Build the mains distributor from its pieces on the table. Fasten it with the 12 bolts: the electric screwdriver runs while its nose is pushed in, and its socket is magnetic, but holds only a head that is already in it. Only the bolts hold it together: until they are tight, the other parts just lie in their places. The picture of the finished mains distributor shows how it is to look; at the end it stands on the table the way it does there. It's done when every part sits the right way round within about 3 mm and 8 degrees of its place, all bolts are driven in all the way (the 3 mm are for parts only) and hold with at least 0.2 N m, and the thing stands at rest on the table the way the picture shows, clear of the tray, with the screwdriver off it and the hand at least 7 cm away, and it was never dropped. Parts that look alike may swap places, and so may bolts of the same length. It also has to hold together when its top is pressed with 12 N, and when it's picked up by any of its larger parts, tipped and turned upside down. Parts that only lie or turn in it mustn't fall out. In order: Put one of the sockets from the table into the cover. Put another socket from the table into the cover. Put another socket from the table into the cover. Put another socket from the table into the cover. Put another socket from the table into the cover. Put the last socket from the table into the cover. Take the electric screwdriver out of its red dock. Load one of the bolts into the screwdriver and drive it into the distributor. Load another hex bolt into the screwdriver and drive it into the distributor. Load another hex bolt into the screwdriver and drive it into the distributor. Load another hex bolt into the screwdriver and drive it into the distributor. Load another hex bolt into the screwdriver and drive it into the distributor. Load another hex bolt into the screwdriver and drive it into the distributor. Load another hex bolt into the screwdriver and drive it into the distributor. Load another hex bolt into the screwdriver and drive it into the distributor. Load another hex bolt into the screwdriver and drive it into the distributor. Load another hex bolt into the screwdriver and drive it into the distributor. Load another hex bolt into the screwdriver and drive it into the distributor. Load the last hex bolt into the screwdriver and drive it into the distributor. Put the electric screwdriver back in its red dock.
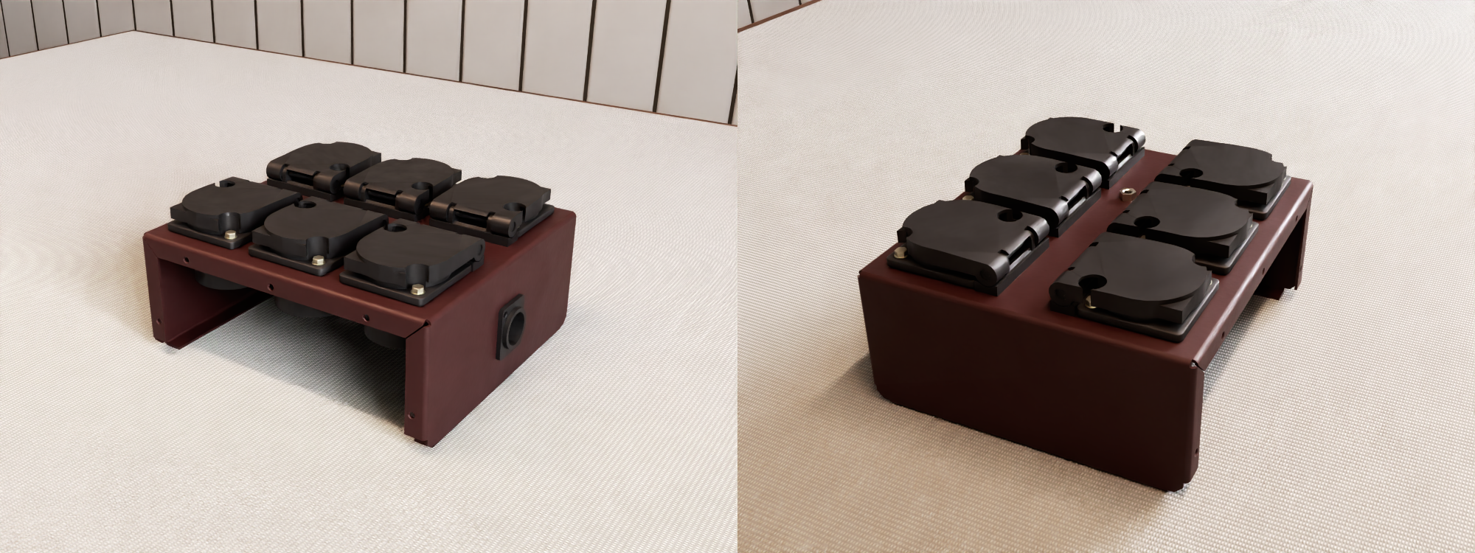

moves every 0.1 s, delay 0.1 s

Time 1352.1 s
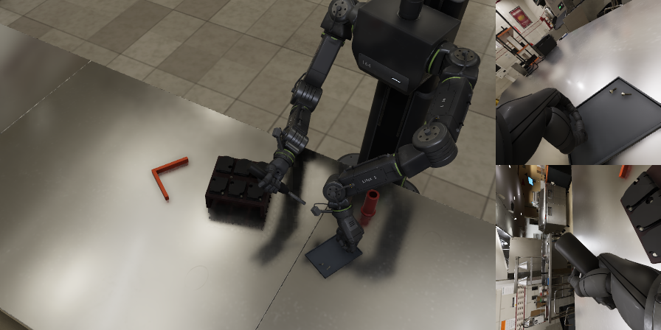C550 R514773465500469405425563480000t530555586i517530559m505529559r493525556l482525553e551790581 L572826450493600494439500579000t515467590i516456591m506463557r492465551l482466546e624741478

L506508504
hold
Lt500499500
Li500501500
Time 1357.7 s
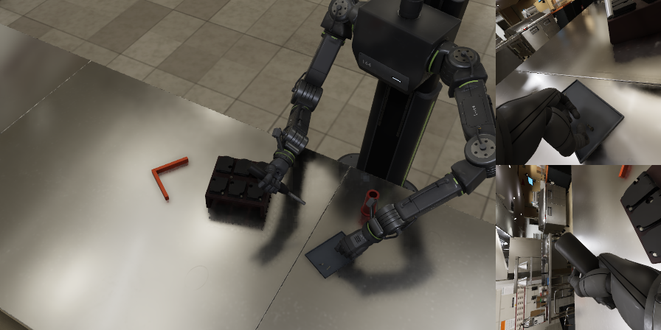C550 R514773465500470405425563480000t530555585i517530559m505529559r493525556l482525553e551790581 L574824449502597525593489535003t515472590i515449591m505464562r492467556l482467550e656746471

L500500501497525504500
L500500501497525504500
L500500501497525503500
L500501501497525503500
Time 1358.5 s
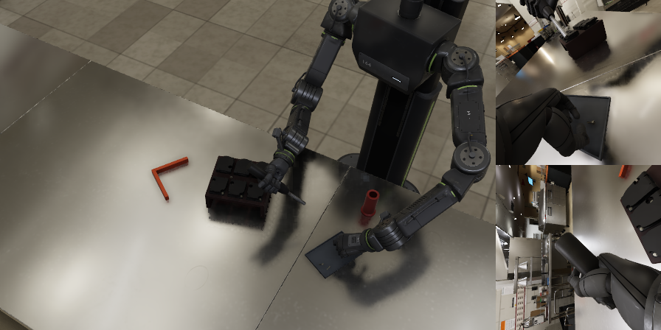C550 R514773465500470405425563480000t530555586i517530559m504529559r493525556l482525553e551790581 L574825448506598516598497479003t515472590i515449591m505464562r492467556l482467550e649755474

L500500502498522503500
L500500502498517502500
L500499502498513502500
hold
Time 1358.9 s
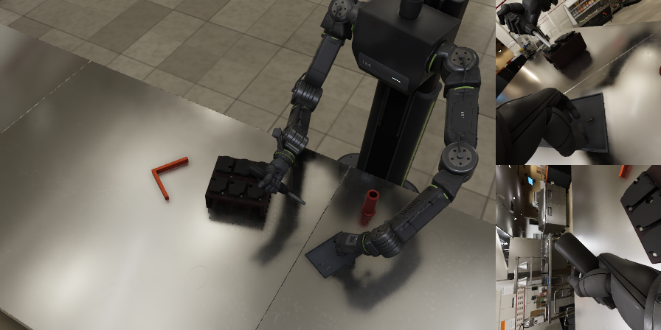C550 R514773465500470405425563480000t530555586i516530559m504529559r493525556l482525553e551790581 L573826448506599513589500455003t515472590i515449591m505464562r492467556l482467550e642757475

Rt498504497
hold
Rm500509489
hold
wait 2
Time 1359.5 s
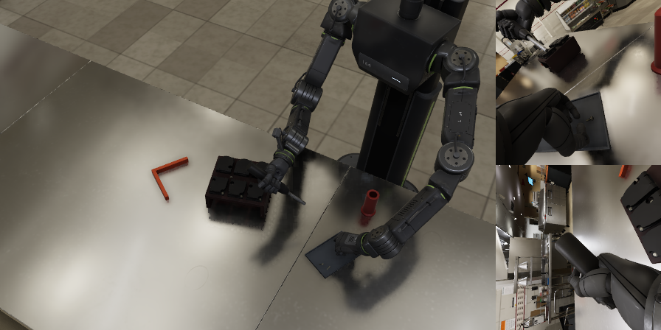C550 R514773465500469405425563480000t530555586i516530559m505529559r493525556l482525553e551790581 L573826448506599511586501449003t515472590i515449591m505464562r492467556l482467550e640757476

hold
hold
hold
hold
Rt499503499
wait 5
L502500505500502500500t500498499i500502499m500500499r500500499l500500499
Rt498504497m501509490 L503501508500504500500m500500498r500500498l501500498
L503503510500505500500t500498499m500500497r500500497
L503505509500504500500i500501500l501500498
Rm500509490 L502506507t500499500m500500498r500500498
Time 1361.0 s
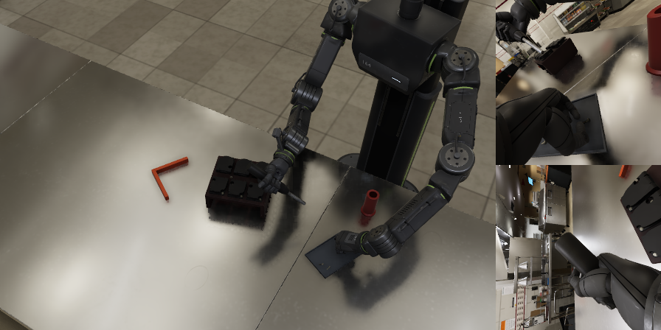C550 R514773465500469405425563480000t530555585i516530559m505529559r493525556l482525553e551790581 L574827450506599511584501446000t515470589i515451590m505464560r492467553l483467548e641757476

L501506504i500501500m500500498r500499498l500499499
L500505503t500499500l500499499
L500504502t500501501i500499501m500500502r500500502l500500502
Ri502507487 Lm500500502r500500502l500500501
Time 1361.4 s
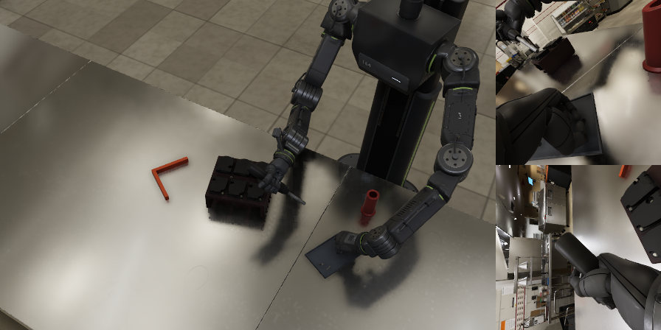C550 R514773465500470405425563480000t530555585i516530559m505529559r493525556l482525553e551790581 L574829451506599511583501445000t515469589i515452591m505464558r492466551l483467547e640759476

Rm499509490 L501501501m500500502l500500501
Lm500500502r500500502l500500502
hold
Lm500500502
Lt499500500
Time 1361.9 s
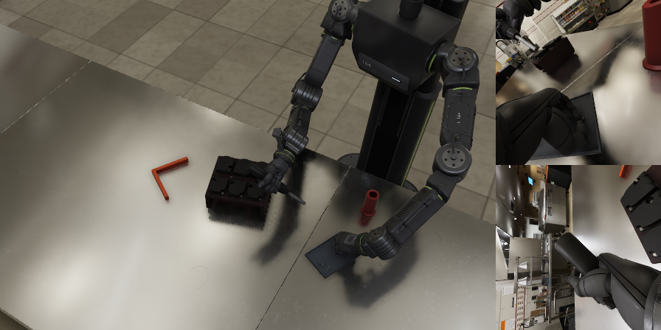C550 R514773465500469405425563480000t530555585i517530559m504529559r493525556l482525553e551790581 L574830451506599511583501445001t515470590i515451592m505464561r492466555l482467550e640759477

hold
Lt499500501
Ri501507487 Li499500500
hold
Lt500501501
L501500502
L501501502
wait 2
Lt500502501
hold
Rm500509489
Li500500501
hold
Lt500502502
hold
Rt499504498r498512487 Lt500502502
Lt500499501i500503500
Lt500496500i500505500
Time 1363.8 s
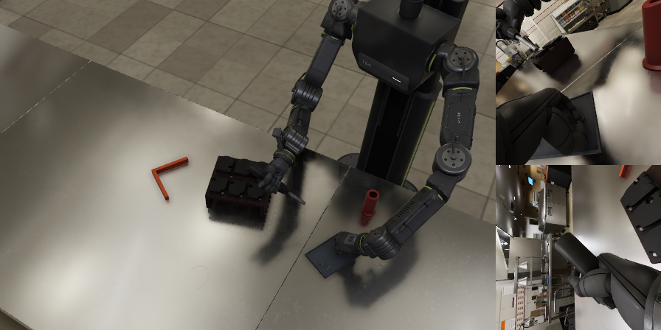C550 R514773465500469405425563480000t530555585i517530559m505529559r492525556l482525553e551790581 L574830450506599511583501445000t514470590i515451592m505464562r492466555l482467550e640759477

hold
Lt500496500i501505500
Li500500501
Lt500500499i500501499
